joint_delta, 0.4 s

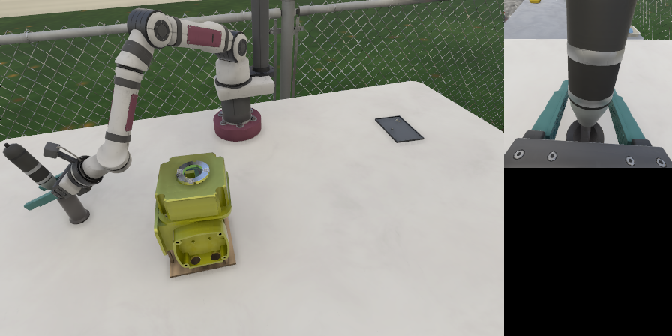R joints 44 62 84 -120 59 -52, 288 -539 85, -17 -89 -42, -98 19 0, 52. Camera 866 -125 561, -74 15 -65, 22 97 -4

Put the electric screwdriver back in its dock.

R496479513510501489500
